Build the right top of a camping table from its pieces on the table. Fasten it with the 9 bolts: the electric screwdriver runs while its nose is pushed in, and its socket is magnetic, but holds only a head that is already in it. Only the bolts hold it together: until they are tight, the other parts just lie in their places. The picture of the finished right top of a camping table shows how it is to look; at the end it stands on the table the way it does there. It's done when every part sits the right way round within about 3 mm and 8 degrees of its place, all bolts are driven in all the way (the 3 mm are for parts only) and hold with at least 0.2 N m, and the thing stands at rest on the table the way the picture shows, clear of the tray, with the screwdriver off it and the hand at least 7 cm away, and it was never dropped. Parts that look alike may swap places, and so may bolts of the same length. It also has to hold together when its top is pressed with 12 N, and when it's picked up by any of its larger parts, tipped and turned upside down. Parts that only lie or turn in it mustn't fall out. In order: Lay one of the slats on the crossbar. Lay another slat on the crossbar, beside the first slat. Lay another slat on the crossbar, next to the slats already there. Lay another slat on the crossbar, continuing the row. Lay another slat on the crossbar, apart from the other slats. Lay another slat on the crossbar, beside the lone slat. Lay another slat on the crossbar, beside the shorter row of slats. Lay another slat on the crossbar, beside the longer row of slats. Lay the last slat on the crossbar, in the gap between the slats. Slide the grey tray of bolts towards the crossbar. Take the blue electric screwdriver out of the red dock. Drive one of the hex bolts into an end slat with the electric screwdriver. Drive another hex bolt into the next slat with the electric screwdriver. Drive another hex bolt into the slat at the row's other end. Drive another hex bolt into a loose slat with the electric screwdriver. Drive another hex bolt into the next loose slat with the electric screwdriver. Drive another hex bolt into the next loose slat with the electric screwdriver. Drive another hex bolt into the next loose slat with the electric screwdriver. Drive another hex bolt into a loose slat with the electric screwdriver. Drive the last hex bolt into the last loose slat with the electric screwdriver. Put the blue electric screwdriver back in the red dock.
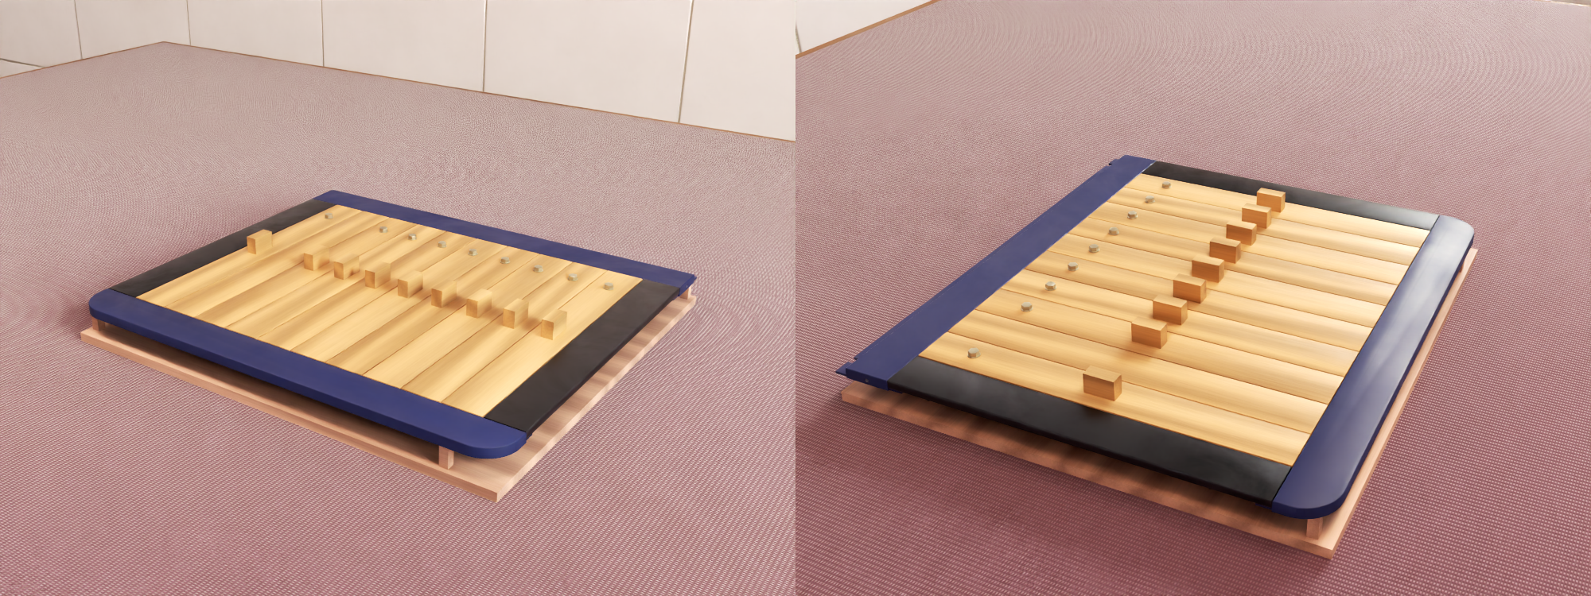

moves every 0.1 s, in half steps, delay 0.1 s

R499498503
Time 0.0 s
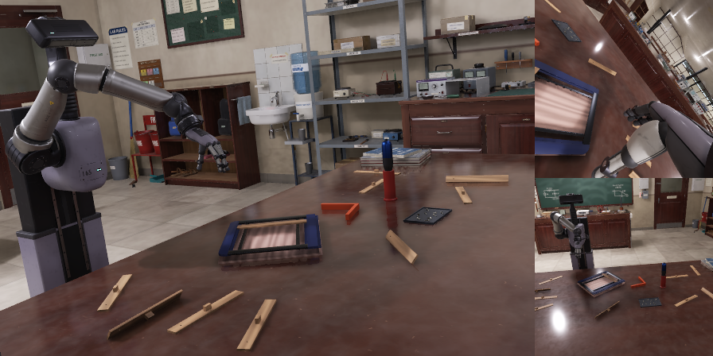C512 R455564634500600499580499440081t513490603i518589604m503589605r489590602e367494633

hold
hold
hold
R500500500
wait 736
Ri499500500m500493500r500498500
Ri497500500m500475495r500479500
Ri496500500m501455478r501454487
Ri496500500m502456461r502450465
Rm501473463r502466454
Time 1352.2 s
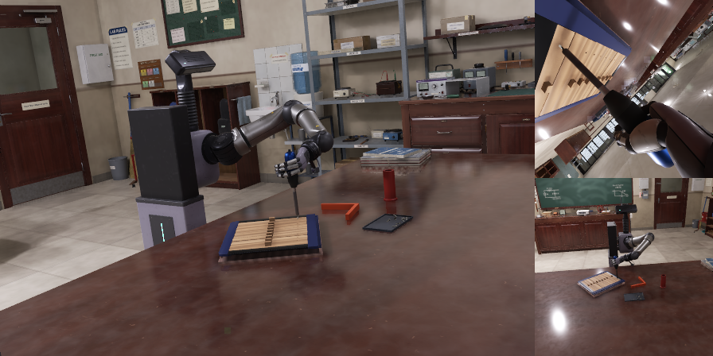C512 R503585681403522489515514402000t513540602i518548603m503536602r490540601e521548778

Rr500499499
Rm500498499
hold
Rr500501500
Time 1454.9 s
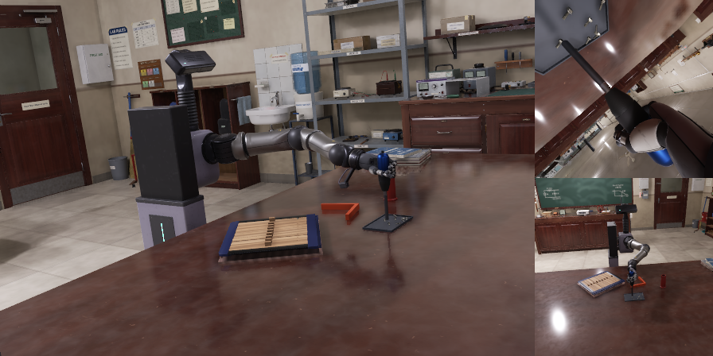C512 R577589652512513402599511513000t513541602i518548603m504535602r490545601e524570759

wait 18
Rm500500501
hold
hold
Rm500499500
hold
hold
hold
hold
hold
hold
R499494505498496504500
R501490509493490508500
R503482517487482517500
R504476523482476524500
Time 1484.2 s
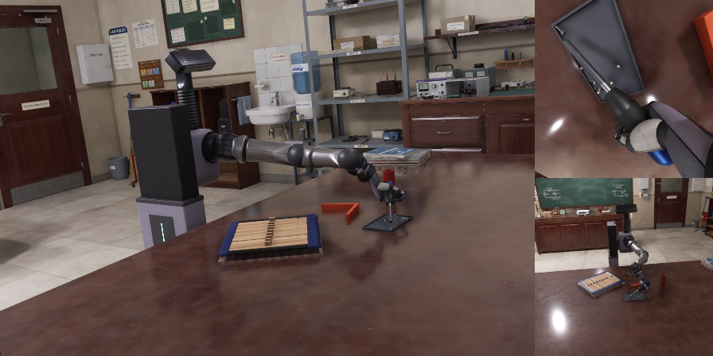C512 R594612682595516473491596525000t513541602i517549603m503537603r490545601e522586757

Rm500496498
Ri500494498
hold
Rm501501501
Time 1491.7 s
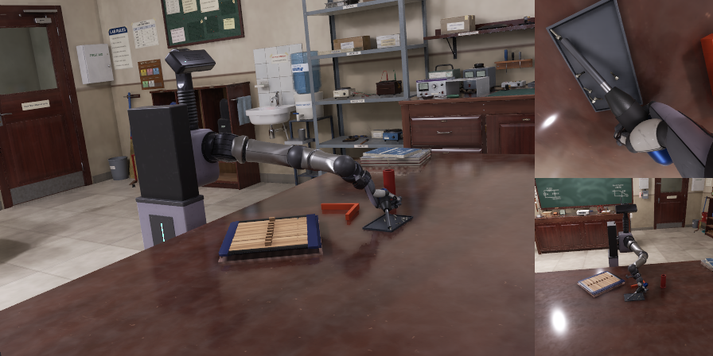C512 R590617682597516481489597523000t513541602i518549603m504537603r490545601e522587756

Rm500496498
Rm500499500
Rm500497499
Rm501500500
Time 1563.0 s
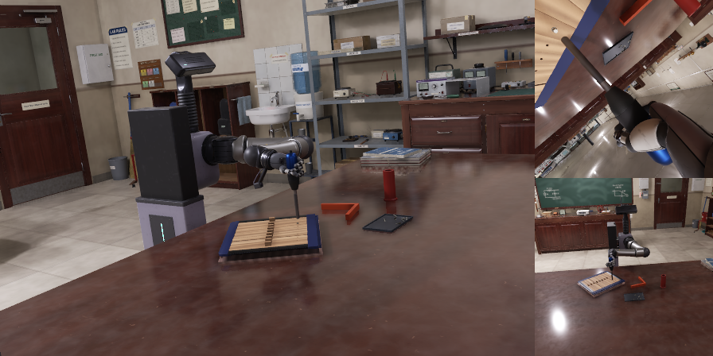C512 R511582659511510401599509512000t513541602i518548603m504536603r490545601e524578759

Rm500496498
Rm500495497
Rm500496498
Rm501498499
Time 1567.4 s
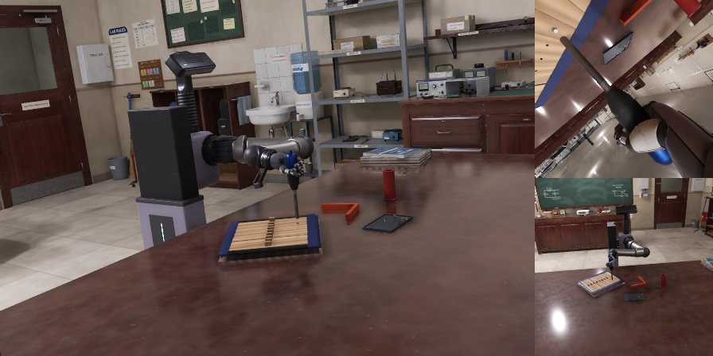C512 R511582659511510401599509512000t513541602i518548603m503535603r490545601e524578759

hold
hold
Rm501499499
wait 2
Rm500497498
hold
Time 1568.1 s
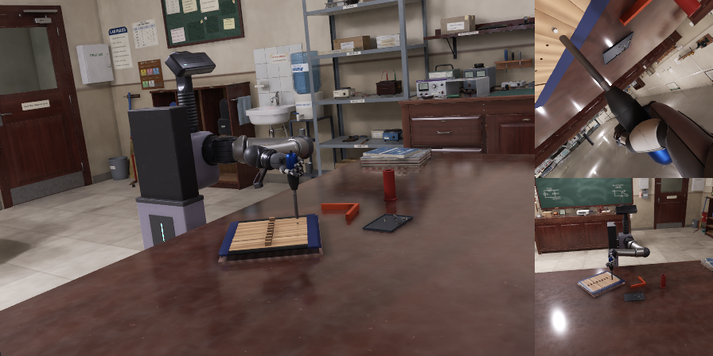C512 R511582659511510401599509512000t514541602i518548603m504536603r490545601e524578759

hold
Rm500499500
hold
hold
hold
hold
hold
hold
hold
hold
hold
hold
hold
hold
hold
hold
hold
hold
hold
hold
hold
hold
hold
hold
hold
hold
hold
hold
hold
hold
hold
hold
Rm500499500
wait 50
Ri499493498
hold
hold
Ri500493497
hold
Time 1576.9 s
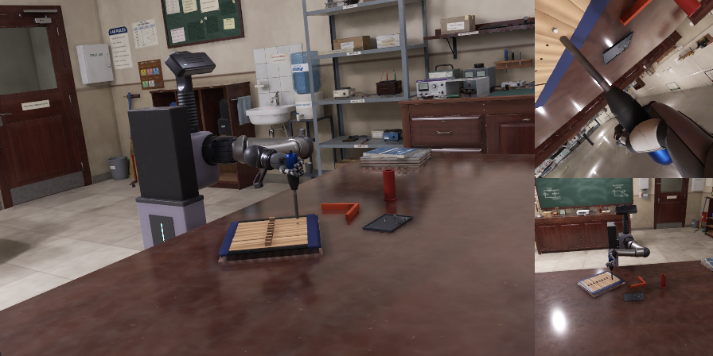C512 R511582659511510401599509512000t513541602i518548603m504535603r490545601e524578759

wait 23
Rt501519490i499487494m501496497r500498499
Rt503525485i499484492m501494496r500497499
Rt503525485
Ri499483492m501496498
Ri502480490m501495498r501498500
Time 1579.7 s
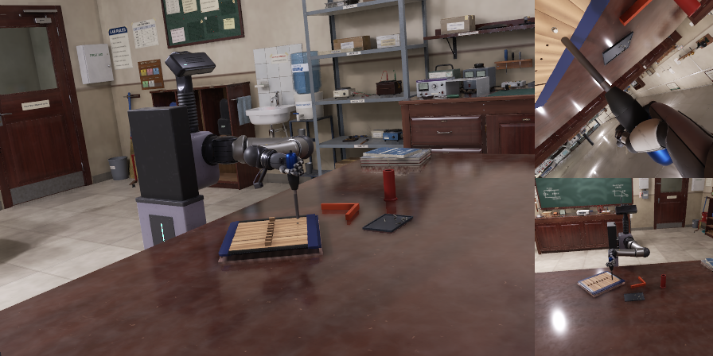C512 R511582659511510401599509512000t512542601i514548603m504535602r490543600e524578759

hold
Rt503522486i499483491m501495497
Ri498484492r500498499
hold
Rt503521488r500498499
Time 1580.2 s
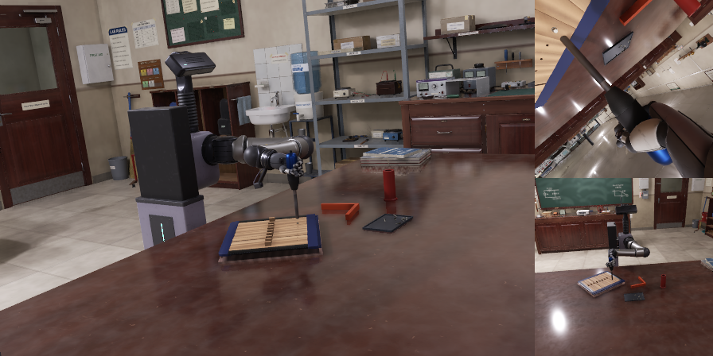C512 R511582659511510401599509512000t513544600i519547602m504534602r490541600e524578759

Ri497485493r500498499
Rt503519489
hold
Rt504519489i498483491m501497499
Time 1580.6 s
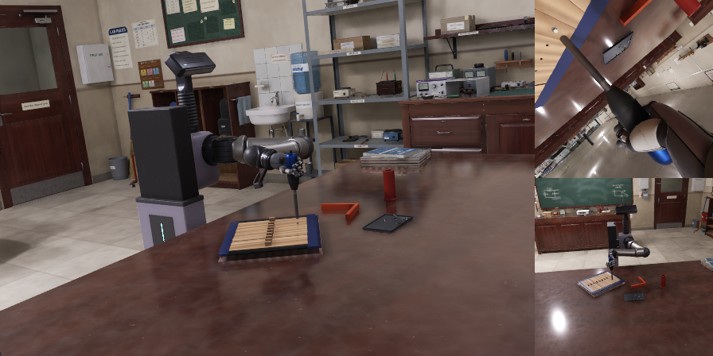C512 R511582659511510401599509512000t512545600i518547603m504534601r490540599e524578759

hold
Rm500498499
Ri498484492m500498500r500498499
Rm501497498
Rm500493496
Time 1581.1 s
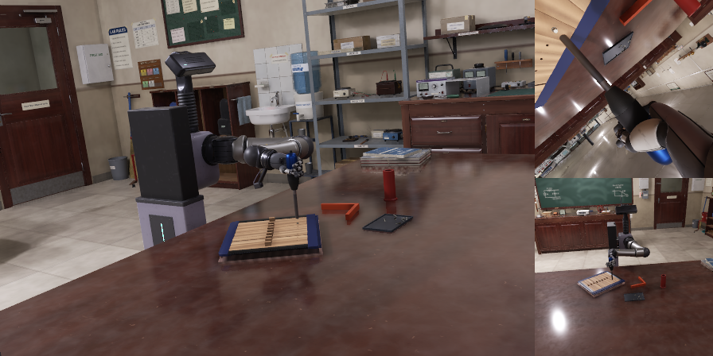C512 R511582659511510401599509512000t514544600i518547603m504533601r490539599e524578759

Ri499481490m501495497
Rm500500501
hold
Rt505519489i499483491m500501502r501498499
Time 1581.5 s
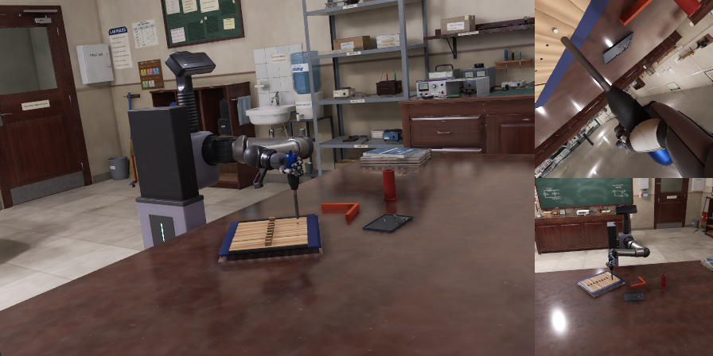C512 R511582659511510401599509512000t512544600i518546603m504532600r490538598e524578759

Rm500502502
Rm500501502
Rm500499500
Ri499482490m500498500
Rt505519490m500499500
hold
Rt505519489
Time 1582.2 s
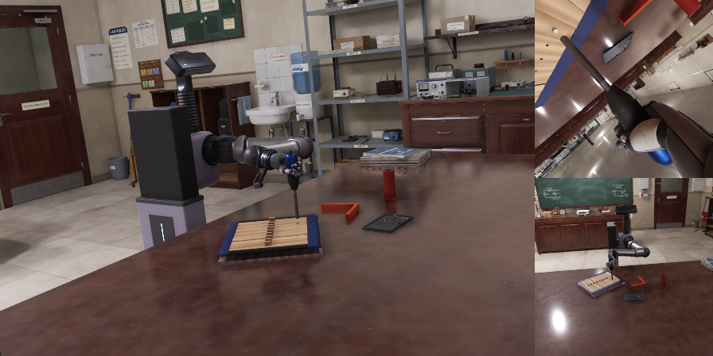C512 R511582659511510401599509512000t512545600i518546602m504532601r491537598e524578759

hold
hold
hold
Rm500500501r500499499
hold
Rt506519489
hold
hold
hold
hold
hold
hold
Rm500501501
hold
Rm500501502
Rr500499499
hold
Ri498482490
hold
hold
hold
Rt507519489
hold
hold
hold
hold
hold
hold
Rm500502502
hold
hold
hold
hold
hold
hold
Ri498482489
hold
hold
Rt508519489
Ri498483490
hold
hold
hold
hold
hold
hold
hold
hold
hold
Rt508520488
hold
hold
hold
Rr500499499
hold
hold
hold
hold
hold
hold
Rt509520488
hold
hold
hold
hold
hold
hold
hold
hold
hold
hold
hold
hold
hold
hold
hold
Rr500500501
hold
hold
Rr500499499
Rr500498499
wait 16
Rr501498499
hold
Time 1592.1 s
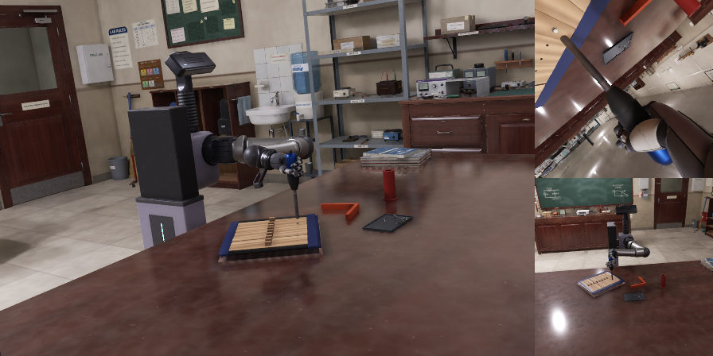C512 R511582659511510401599509512000t513545600i519545602m504532601r490536597e524578759

hold
Rr500499499
hold
hold
Rt510520488
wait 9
Rt510520487
Rr500500501
hold
hold
Rt509520488r500498499
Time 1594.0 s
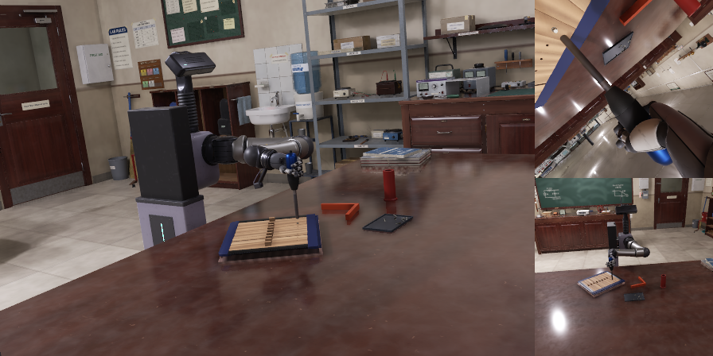C512 R511582659511510401599509512000t513545600i519545602m504533601r490536597e524578759

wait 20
Rr501498499
hold
hold
Ri498483490r500499499
hold
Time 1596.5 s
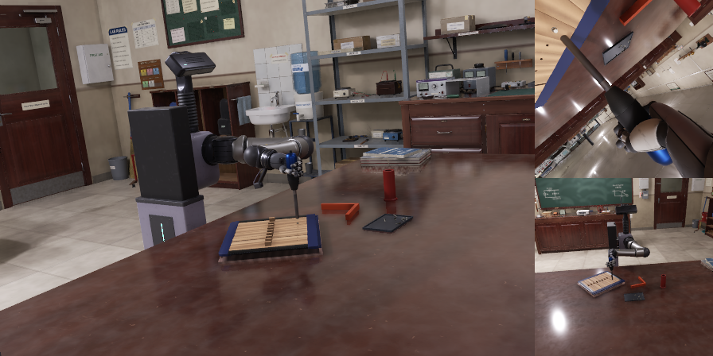C512 R511582659511510401599509512000t513545600i518545602m504533601r491535596e524578759

hold
Ri498482489
hold
hold
hold
Ri498483490
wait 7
Rr501500500
hold
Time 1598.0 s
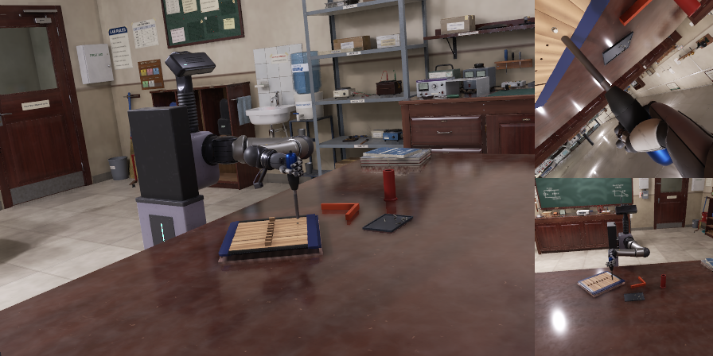C512 R511582659511510401599509512000t513545600i518545601m504532601r491535596e524578759

Rt510520488
Rr499500499
Rr499500499
hold
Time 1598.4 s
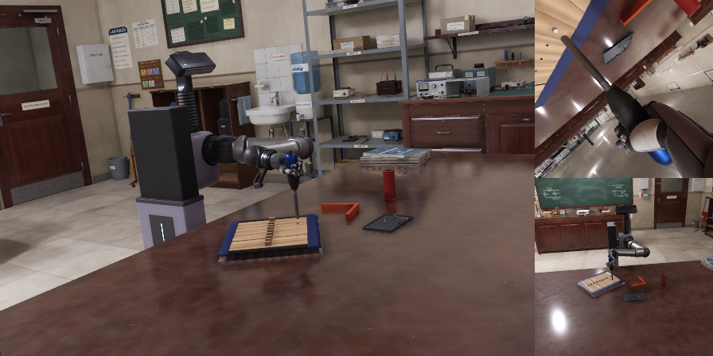C512 R511582659511510401599509512000t513545600i518545602m504532601r491536596e524578759

Rr500501501
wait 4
Rr500499499
hold
hold
hold
Rr500501501
hold
Rm500501501
Rr500499500
Rr500499499
Rm500501502
hold
hold
Rt510519488
R508494507499496503500t510515492i499485492m500503502r500501501
R525488511497492506500t509511495i499487494m499504503r500502501
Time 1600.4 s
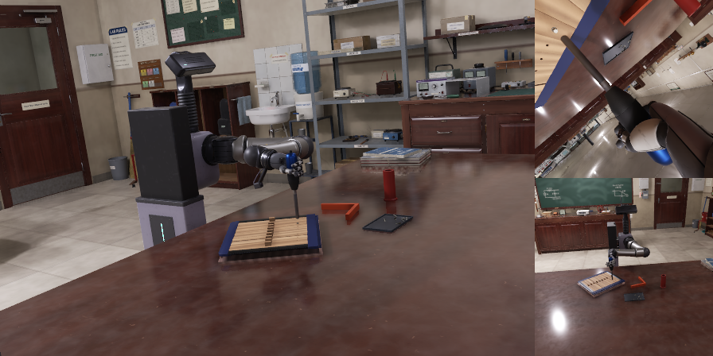C512 R511582659511510401599509512000t513545600i518545601m504532601r491537596e524578759

R553480520492484514500t508509496i499489495r500502502
R583472528486474520500t508508497i500488495m499505504r500502501
R606464536482468524500t507508497i501488494m499507504r500502501
R618460540481464527500t506507498i499489495m500504503
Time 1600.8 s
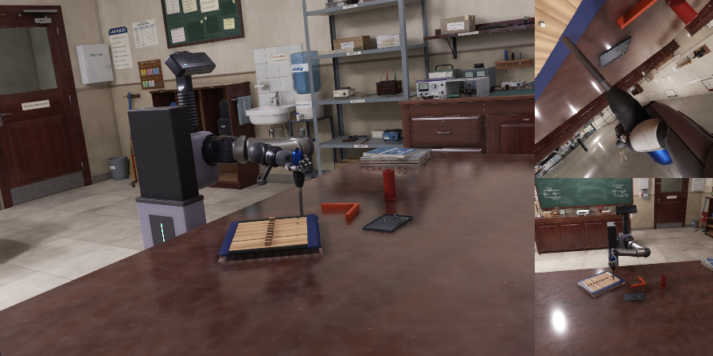C512 R518580661518507402597516519000t513545600i518548603m504534602r491540598e524579762

R618458545479464528500t506507498i498491496m500499500r500501501
R613456548478462529500t506506498i498492497m500498499r500501501
R607458553478462529500
R603460558478464529500
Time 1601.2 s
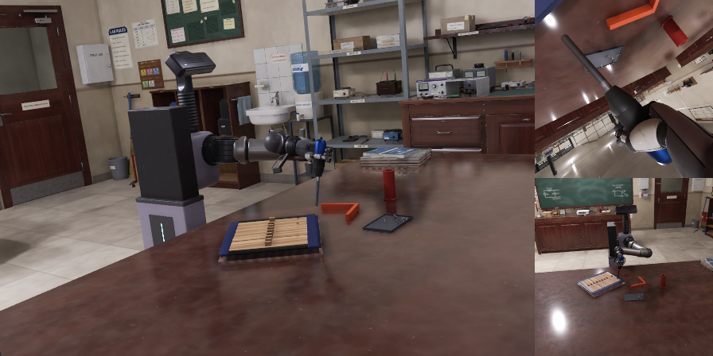C512 R537574668537500407588533535000t513544601i519548603m503537604r491542599e525582766

R599466563478464529500m500500501
R594470566475464528500
R586476565476464530500
R578478566476464530500m501499499
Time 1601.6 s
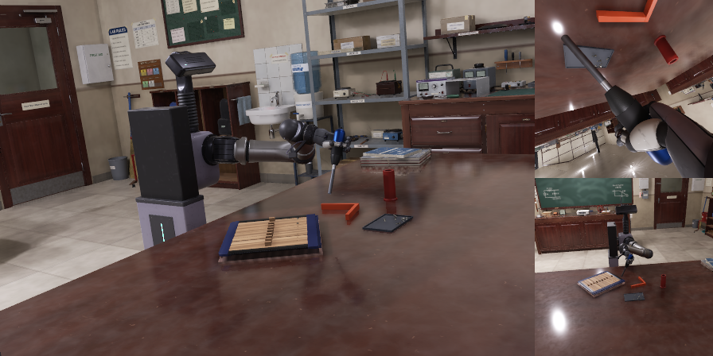C512 R554568677555496417572552546000t513544601i519548603m503537605r491542599e525585769

R571482563479466531500t505506498
R565488560480466533500m500498499
R554496554481466534500m500497498
R546506547482466536500
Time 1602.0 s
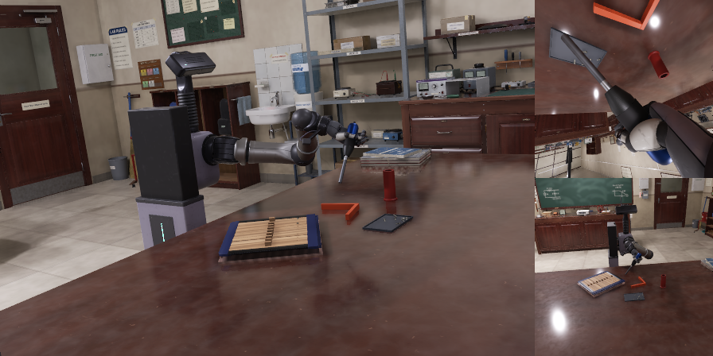C512 R566565687571497429553569550000t514543601i519548603m504537604r491542599e525586770

R536518542484468537500m500499499
R527528535485468539500
R519542528489468541500
R511556519494468541500
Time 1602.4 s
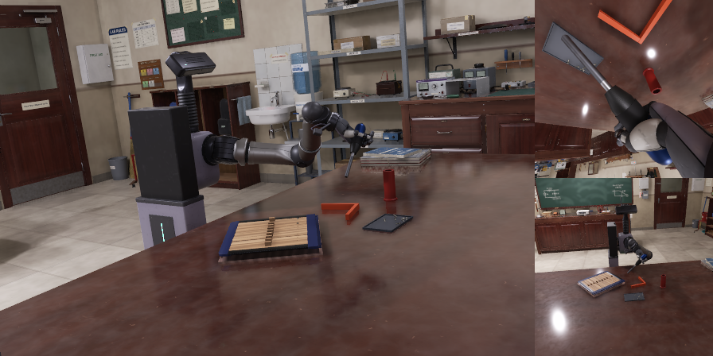C512 R574568694582506443528582550000t513543601i519548603m503537604r491542599e525587767

R504570514496470541500
R500580512499470542500
R501592513499468542500
R505602513499466542500
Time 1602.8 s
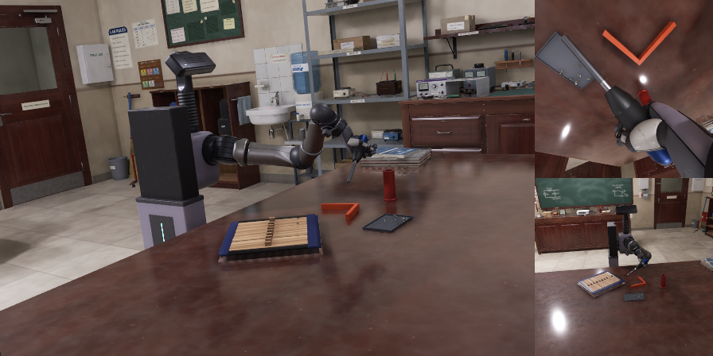C512 R576578697587524458500587550000t513543601i519548603m503537604r491542599e524589764

R514606520497464539500t504506498
R524606525495462535500
R536600535491458528500
R547592542487456521500
